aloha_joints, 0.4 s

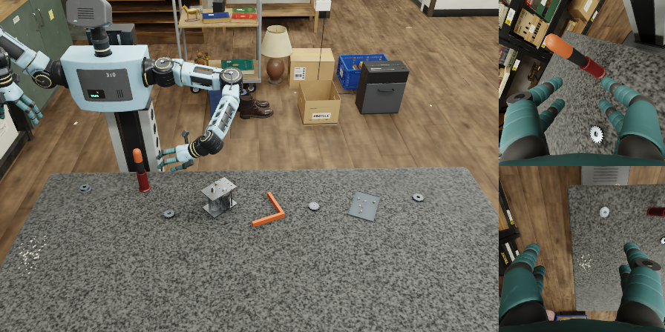R joints -10 142 31 110 -37 84 127, 389 -222 381, 0 0 -100, 0 100 0, 112, tips 19 -66 131, 19 66 131, -19 66 131, -19 -66 131. L joints 71 83 -88 101 -37 75 120, 379 256 166, -17 -82 -55, -52 55 -65, 52, tips 19 34 131, 19 -34 131, -19 -34 131, -19 34 131. Torso joints 663. Base. Camera 1597 554 1146, -77 1 -63, 2 100 0
[1.242, 1.448, -1.528, 1.771, -0.646, 1.309, 2.086, 0.46, 0.019, 0.034, 0.131, 0.019, -0.034, 0.131, -0.019, -0.034, 0.131, -0.019, 0.034, 0.131, -0.168, 2.487, 0.549, 1.912, -0.647, 1.469, 2.212, 1.00, 0.019, -0.066, 0.131, 0.019, 0.066, 0.131, -0.019, 0.066, 0.131, -0.019, -0.066, 0.131, 0.663, 0.000, 0.000, 0.000]

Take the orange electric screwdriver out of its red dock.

[1.171, 1.463, -1.568, 1.778, -0.481, 1.255, 2.250, 0.46, 0.019, 0.034, 0.131, 0.019, -0.034, 0.131, -0.019, -0.034, 0.131, -0.019, 0.034, 0.131, -0.168, 2.487, 0.549, 1.912, -0.647, 1.469, 2.212, 1.00, 0.019, -0.066, 0.131, 0.019, 0.066, 0.131, -0.019, 0.066, 0.131, -0.019, -0.066, 0.131, 0.663, 0.000, 0.000, 0.000]
